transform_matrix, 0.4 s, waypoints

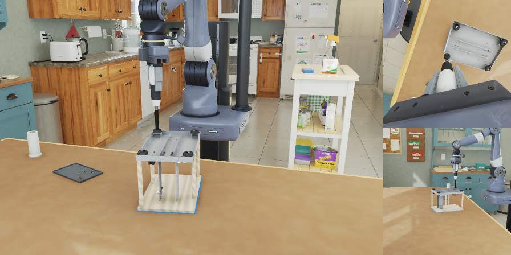R 434 -32 307, 0 0 -100, 70 71 0, 35. Base. Camera 1422 394 484, -92 -29 -28, -30 95 0
matrix: -0.711 0.703 -0.003 0.434 0.703 0.711 -0.001 -0.032 0.001 -0.003 -1.000 0.307; gripper: 0.035
base: 0.000 0.000 0.000

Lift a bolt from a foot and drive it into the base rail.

matrix: -0.710 0.704 -0.007 0.434 0.704 0.710 -0.003 -0.032 0.003 -0.007 -1.000 0.306; gripper: 0.001
